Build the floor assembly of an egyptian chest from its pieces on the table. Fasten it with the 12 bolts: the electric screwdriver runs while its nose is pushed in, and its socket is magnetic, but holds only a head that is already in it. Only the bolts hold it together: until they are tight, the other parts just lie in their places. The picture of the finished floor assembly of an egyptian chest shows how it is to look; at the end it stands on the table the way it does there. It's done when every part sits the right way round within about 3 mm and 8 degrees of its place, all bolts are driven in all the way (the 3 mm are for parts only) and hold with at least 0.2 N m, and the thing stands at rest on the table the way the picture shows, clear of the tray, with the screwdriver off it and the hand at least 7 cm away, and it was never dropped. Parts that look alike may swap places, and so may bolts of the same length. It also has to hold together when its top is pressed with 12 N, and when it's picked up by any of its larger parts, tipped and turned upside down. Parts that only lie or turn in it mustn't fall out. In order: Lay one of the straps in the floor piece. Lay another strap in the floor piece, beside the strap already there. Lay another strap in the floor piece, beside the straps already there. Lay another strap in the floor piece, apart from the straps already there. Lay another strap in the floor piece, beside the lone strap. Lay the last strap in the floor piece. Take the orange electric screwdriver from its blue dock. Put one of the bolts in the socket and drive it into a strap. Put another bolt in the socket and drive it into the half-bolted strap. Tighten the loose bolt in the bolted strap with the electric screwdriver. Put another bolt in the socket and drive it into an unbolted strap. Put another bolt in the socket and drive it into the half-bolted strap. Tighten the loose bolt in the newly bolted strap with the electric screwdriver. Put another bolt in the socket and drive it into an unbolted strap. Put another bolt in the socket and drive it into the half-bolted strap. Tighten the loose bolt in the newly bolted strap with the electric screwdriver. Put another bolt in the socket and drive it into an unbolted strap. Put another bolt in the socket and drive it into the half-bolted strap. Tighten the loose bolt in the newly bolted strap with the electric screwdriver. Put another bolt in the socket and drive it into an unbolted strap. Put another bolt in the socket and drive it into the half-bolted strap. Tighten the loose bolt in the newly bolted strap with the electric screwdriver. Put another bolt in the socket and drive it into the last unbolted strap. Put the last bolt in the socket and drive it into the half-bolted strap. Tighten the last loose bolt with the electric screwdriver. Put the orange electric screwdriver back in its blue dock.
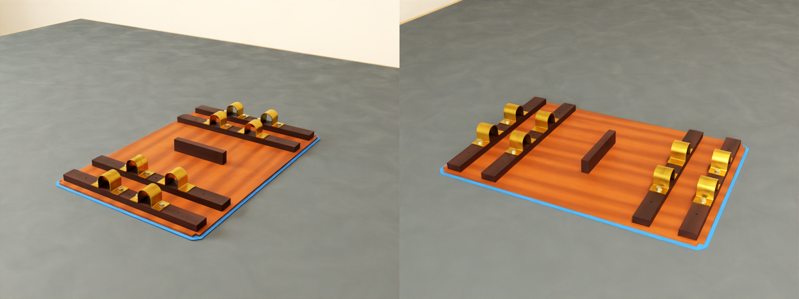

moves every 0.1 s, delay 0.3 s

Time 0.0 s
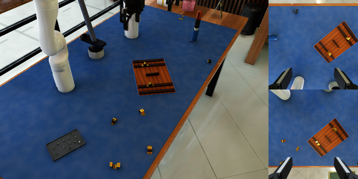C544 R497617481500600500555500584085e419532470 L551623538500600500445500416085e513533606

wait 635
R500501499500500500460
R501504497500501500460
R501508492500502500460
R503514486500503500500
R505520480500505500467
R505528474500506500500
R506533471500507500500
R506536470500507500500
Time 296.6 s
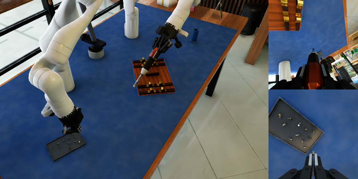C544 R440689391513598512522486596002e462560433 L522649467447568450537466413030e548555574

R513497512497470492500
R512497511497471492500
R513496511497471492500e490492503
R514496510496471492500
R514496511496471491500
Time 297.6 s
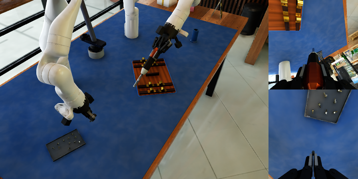C544 R454685404523595521422505562002e449550436 L522649467447568450537466413030e548555574

R513498511494473490500
R512499511494474490500
R512499510494474490500
R512498510494474490500
R511498510494474489500
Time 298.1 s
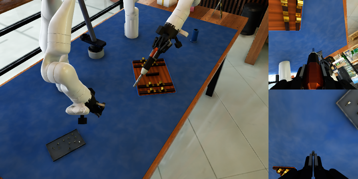C544 R461683409528593525404525515002e443547436 L522649467447568450537466413030e548555574

R511499511494475489500e495499498
R511499510493476489500
R512499510493476489500
R512499509493476489500
R512500510493476489500
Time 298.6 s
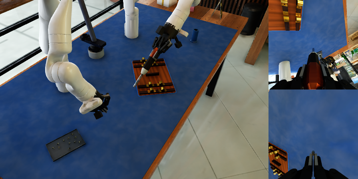C544 R467683415532590530415541467002e439546435 L522649467447568450537466413030e548555574

R511500509493477489500
R511500509493477489500
R511500510492477488500
R511500510492477488500
R511500510492478488500
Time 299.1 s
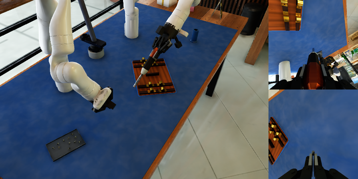C544 R473683420536587533448549430002e436545433 L522649467447568450537466413030e548555574

R512501510492478488500
R511501510492478488500
R511500510491479488500
R511501509491479488500
R510501509491479488500
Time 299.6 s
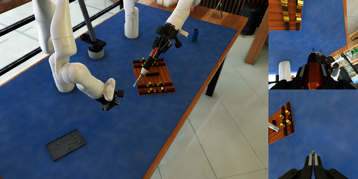C544 R479683425540584537493543410002e433546430 L522649467447568450537466413030e548555574

R510501509492479487500
R510500509491480487500e498504492
R511501509491480487500
R511501511491481488500
R511502511492484490500
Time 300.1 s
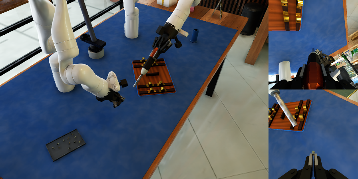C544 R484684430544580540536525410002e430548426 L522649467447568450537466413030e548555574

R511501513494487491500
R511501513496491493500
R509501511497494496500
R507500509
R504499506
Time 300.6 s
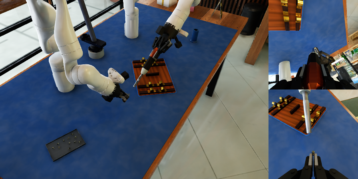C544 R490684436547577543564504424002e430550422 L522649467447568450537466413030e548555574

R503499504
hold
hold
hold
hold
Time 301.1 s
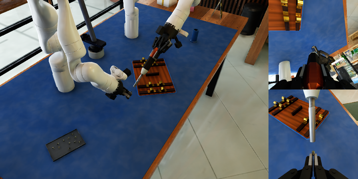C544 R493684440547577543567501426002e431550423 L522649467447568450537466413030e548555574

R500500500500499500500
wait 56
L500500500
L499501499
L498504498
L496506497
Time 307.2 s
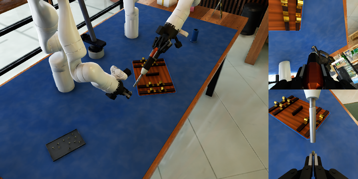C544 R493684440546577543568501426002e431550422 L522649467447568450537466413030e548555574

L495508497
L495508496
L496507496
R499499500 L497504497
L498502498
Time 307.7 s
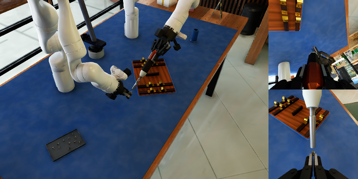C544 R493684440546577543568501426002e431550422 L521652466447568450537466413030e549556572

hold
hold
L499500499
L498498498
R501499500 L496496497501500499500
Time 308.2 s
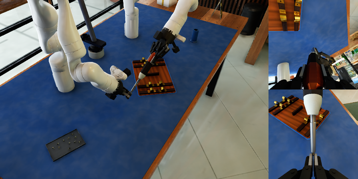C544 R493684440546577543568501426002e431550423 L520654465446568450537466414030e550558570

L494493496503500497500
L491490493505500494500
L489488491507500492500
L488487490507500492500
L490489492508496495500
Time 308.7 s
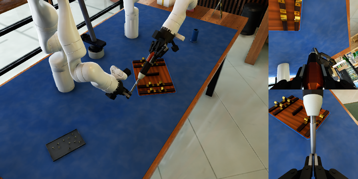C544 R493684440546577543568501426002e431550423 L518652463449572453536468412030e546556569

L494494495509488503500
L498498498510482509500
L499500500510479511500
L498500500510479510500
L498499500510479510500
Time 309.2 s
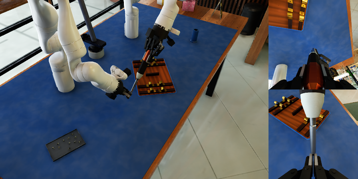C544 R493684440546577543568500426002e431550423 L514648460459582461544481412030e532553562

L500499500511479511500
L500499500511479511500
L499499500511479510500
R500500500 L499499500510479510500
L499499500510479511500
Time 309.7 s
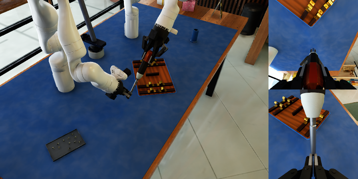C544 R493684440546577543568501426002e431550423 L514648460458582461576508435030e529552561

L499499500511479511500
L499498500511479510500
L499499500510479510500
L500499500508483509500e493500496
L501499499505492505500
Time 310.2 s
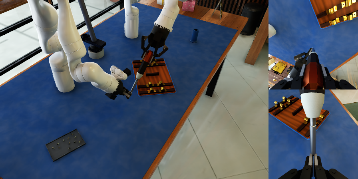C544 R493684440546577543568501427002e431550423 L514648460458582461590533473030e526552560

hold
L499499500
L500500501499500501500
hold
hold
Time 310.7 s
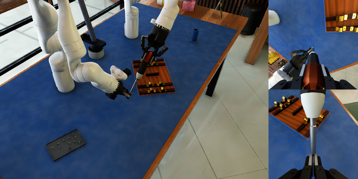C544 R493684440546577543568501426002e431550423 L514648459459582462590543494030e522551558

hold
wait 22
R500501500500500500510
hold
hold
hold
